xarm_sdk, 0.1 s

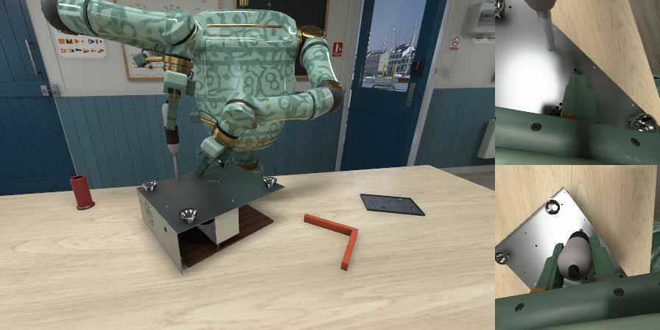R 380 -230 260, 4 -23 -97, -99 -13 -1, 31. L 363 -172 121, -26 -54 -80, -90 43 0, 0. Base. Camera 980 -120 364, -93 13 -35, 14 99 -1
right.set_servo_cartesian([380.5, -229.8, 260.3, -179.3, -13.3, -82.8])
right.set_gripper_position(238)
left.set_servo_cartesian([363.2, -171.6, 121.1, -179.9, -36.4, -115.7])
left.set_gripper_position(0)
base.move(0.0, 0.0, 0.0)

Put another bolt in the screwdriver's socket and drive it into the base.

right.set_servo_cartesian([384.0, -229.6, 256.9, -181.5, -13.2, -82.3])
right.set_gripper_position(161)
left.set_servo_cartesian([362.1, -171.9, 111.8, -180.3, -36.1, -115.5])
